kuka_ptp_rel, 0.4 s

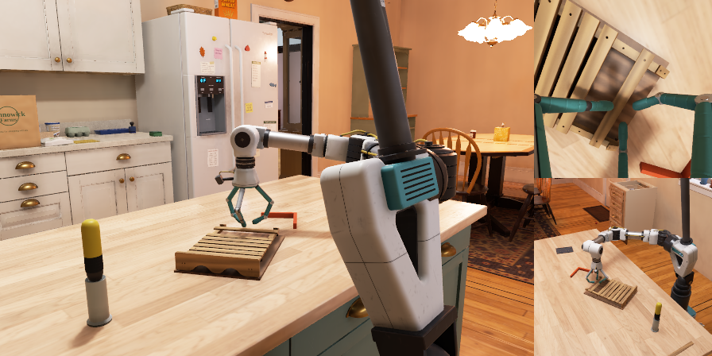R joints 103 44 -81 80 -93 97 -85, 669 -215 27, 0 0 -100, 51 -86 0, 35, tips 0 -24 168, 21 12 167, -21 12 168. Torso joints 160. Base. Camera -246 617 446, 69 -70 -20, -71 -70 -1

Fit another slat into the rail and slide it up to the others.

PTP_REL {A1 -0.81, A2 -0.34, A3 -0.26, A4 -0.15, A5 -0.12, A6 -0.48, A7 -0.29}
GRIP(35.3)
